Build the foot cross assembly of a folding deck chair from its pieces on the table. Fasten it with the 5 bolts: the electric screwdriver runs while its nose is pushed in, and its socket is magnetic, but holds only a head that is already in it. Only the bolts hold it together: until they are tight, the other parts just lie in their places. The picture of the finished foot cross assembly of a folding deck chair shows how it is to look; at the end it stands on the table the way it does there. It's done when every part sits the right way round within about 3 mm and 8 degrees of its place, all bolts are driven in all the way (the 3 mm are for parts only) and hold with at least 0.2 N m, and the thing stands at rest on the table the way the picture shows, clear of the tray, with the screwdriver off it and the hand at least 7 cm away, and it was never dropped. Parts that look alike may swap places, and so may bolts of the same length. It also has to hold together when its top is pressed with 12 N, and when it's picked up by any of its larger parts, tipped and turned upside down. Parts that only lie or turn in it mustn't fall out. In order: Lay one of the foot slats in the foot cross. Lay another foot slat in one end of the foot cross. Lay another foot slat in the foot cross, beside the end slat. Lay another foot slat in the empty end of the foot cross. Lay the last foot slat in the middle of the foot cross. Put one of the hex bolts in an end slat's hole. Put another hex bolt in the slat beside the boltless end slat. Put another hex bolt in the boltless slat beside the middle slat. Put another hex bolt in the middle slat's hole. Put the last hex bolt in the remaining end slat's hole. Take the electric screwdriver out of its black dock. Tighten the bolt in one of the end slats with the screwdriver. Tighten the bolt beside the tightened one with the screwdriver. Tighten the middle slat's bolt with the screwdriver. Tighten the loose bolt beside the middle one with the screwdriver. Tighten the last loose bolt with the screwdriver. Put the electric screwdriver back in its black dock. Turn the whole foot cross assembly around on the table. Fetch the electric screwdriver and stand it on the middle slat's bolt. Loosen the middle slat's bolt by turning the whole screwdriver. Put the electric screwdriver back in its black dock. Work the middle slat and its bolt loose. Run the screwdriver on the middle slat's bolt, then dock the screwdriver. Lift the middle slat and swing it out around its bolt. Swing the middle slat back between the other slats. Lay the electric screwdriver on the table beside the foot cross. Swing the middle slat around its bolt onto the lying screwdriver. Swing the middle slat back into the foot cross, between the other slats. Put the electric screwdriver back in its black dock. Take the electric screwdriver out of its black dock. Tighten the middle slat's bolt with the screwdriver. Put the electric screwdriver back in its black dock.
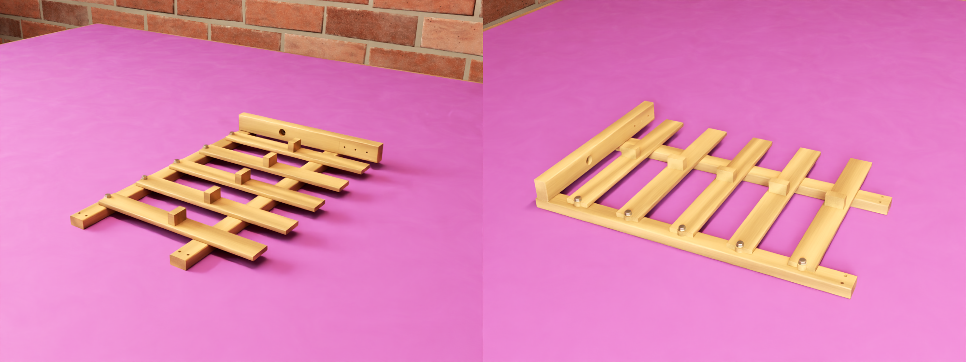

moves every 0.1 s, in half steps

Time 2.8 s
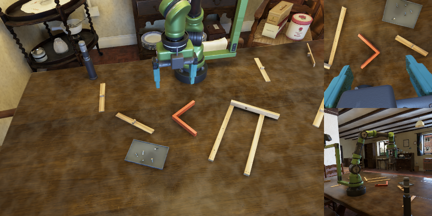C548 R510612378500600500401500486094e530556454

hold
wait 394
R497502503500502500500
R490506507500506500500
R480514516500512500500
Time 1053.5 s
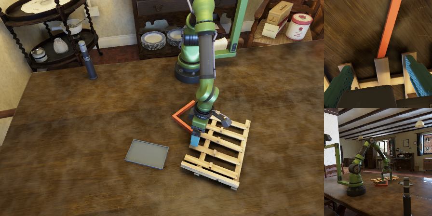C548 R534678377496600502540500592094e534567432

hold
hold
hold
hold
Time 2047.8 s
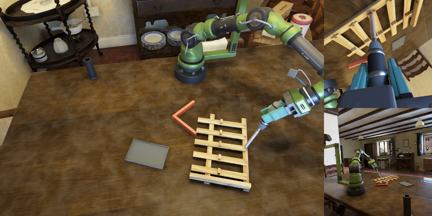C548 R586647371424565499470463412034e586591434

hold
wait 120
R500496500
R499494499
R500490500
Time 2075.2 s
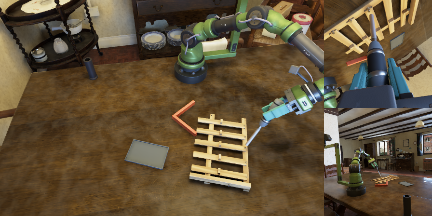C548 R586643371424565499470463412034e585590434

R481460504
R460454510501504499500
R437456518503506497500
R420466523502506496500
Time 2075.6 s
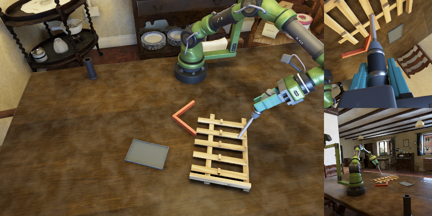C548 R575633374425567501467464413034e580581438

R410478527502508496500
R404488529503508494500
R403492531503508494500
R403492533503508494500
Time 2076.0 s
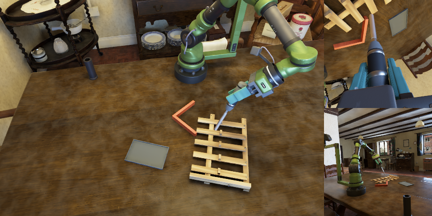C548 R553631380429570507460467414034e567568444

R405492536503508494500
R405492536503508494500
R405492536503508494500
R408492539502508493500
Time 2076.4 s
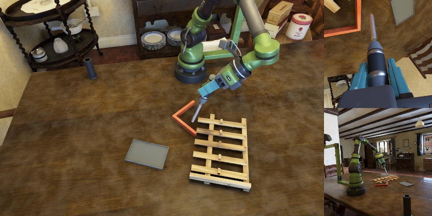C548 R532629389433573512454471416034e555560451

R409490541500508494500
R409492544502508496500
R411494545503508494500
R412494544503508494500
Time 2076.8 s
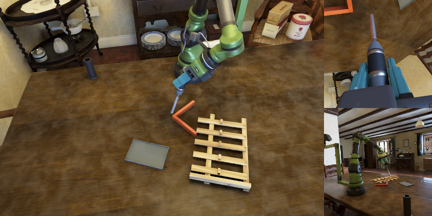C548 R512628399437576517447475419034e544555460

R414494545503508494500
R413492548503508494500
R413490548503506494500
R413490551502506496500
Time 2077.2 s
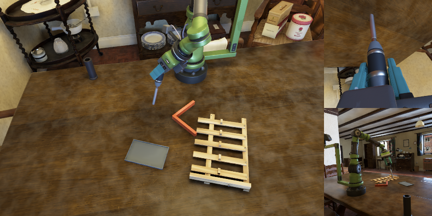C548 R492626409442578522442479421034e536553467

R412492552502508496500
R413492554502508493500
R415492555502506493500
R415492555502506496500
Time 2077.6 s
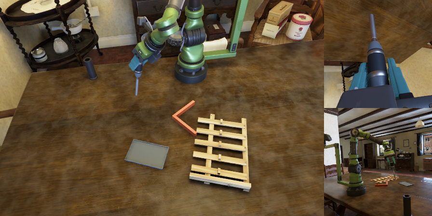C548 R473625421447581526437483424034e532552474

R413492556502508496500
R414492558503508494500
R419492559503506494500
R421492559502506496500
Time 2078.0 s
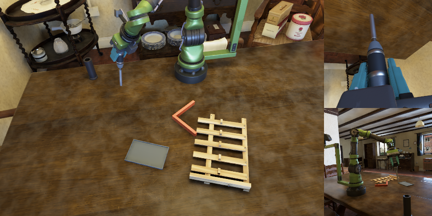C548 R454624435453583530432487428034e530553474

R421492562502506496500
R420490564500506494500
R423490564502506493500
R424490565503506494500
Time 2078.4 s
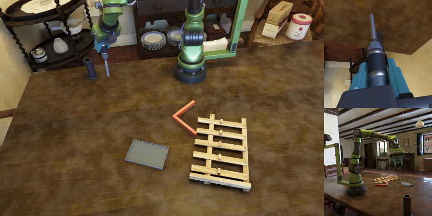C548 R437622449459585533428492431034e529554465

R421490568502506496500
R424492568502506496500
R425492567502506496500
R427494565503506494500
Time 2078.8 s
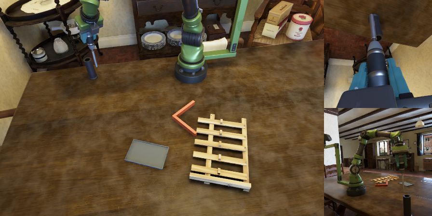C548 R422621463463586536425495434034e519558454

R427494565503506494500
R436496560502504496500
R450500552500504497500
R466512534
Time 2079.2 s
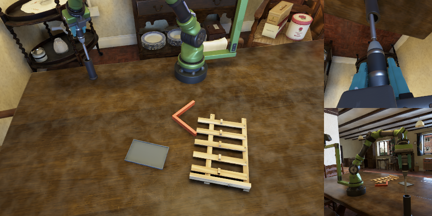C548 R407621477469587539422499438034e504564451

R481526518500502500500
R493540507e485514487
R499550501
R501554499
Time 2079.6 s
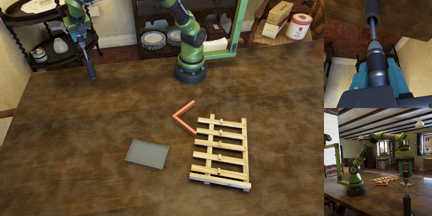C548 R405629479469587539422500438034e500567449

R501554499
R500554497
R499550499
R499544499
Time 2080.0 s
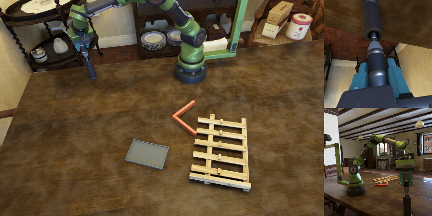C548 R405642479469587539421499438034e497569447

R501540499
R501530499
R500520500
R500512500
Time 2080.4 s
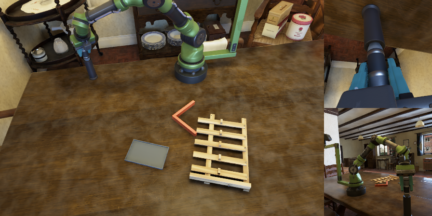C548 R405648479469587539421499438034e495571446

R500506500
R500502500501500499500
hold
hold
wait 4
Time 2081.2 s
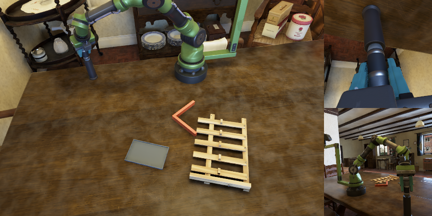C548 R405649479469587539422500438034e495572446

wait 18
R500504500500500500526
hold
hold
hold
hold
hold
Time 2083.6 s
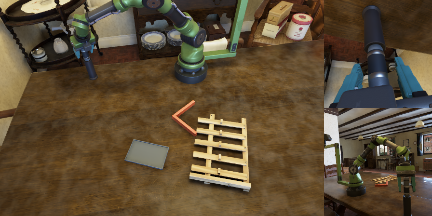C548 R405649479469587539421500438060e495572446

R500498500
R500490500
R500480500
R500468503
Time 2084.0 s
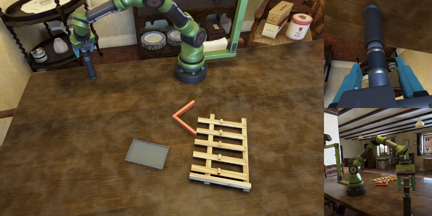C548 R405647479469587539422500438060e496571446

R500456503
R500448500
R500444500
R501446499
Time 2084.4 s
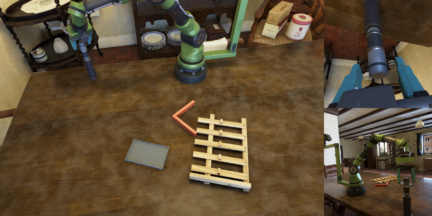C548 R405638479469587539421500438060e498568449

R500452497
R500466497
R500478500
R500488500
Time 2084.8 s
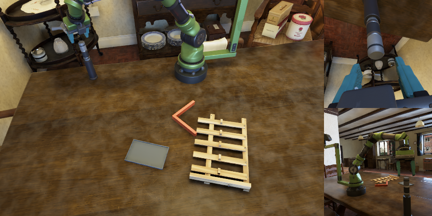C548 R405628478469587539422500438060e500567450

hold
hold
hold
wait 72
R501502499
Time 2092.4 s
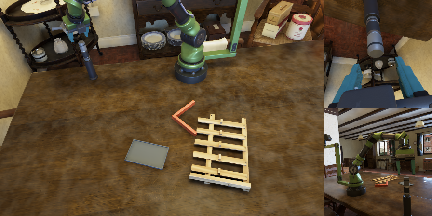C548 R405627478469587539422500438060e500566450

R507502496499502499500
R520506487499506496500e508502485
R535512476500510492534
R552518462502516487500
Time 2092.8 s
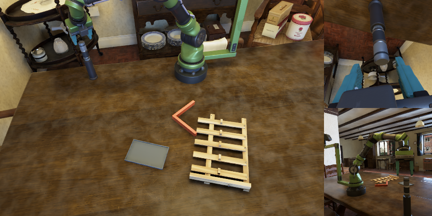C548 R411629474476588541418504443060e502567448

R568518450502520485500
R577520442501522483500
R580520436499524482500
R582522432499524482500
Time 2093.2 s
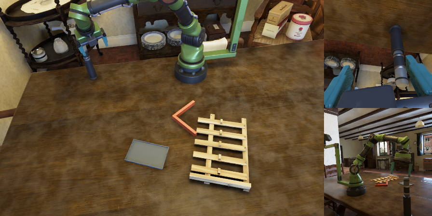C548 R428634461494590543411515457094e507567442

R583522431499524482500
R584522432498522480500
R583520434498522480500
R583520431498522480500
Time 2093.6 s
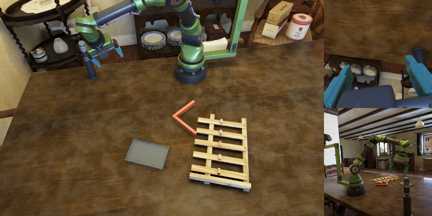C548 R446638446514590542408527473094e512567438

R585520429497522479500e516510477
R586520428495522480500
R586522431495522480500
R584522432495522480500
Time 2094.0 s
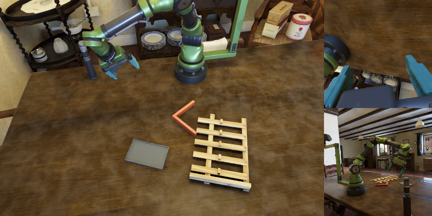C548 R465643431533587535409540487094e516569434

R584520432495520480500
R582520432494520481500
R579520432494520481500e516510482
R579520429494520481500
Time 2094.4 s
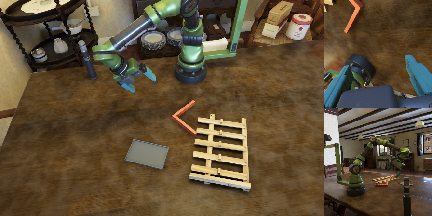C548 R483647416550583526415552499094e520570431

R580520428492520483500
R580520428491518481500
R582520429491518481500
R580520428491520481500e528514477
